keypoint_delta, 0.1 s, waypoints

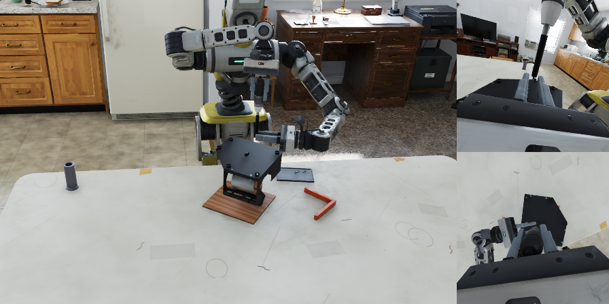R 118 621 1462, -5 95 -32, -99 0 13, 30. L 128 768 1468, -99 0 14, 14 0 99, 17. Base. Camera 1037, 1 49 87, 100 -3 0

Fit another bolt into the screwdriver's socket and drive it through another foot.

R500500500470499503530499495 L505500500500500499500500499 B500500500
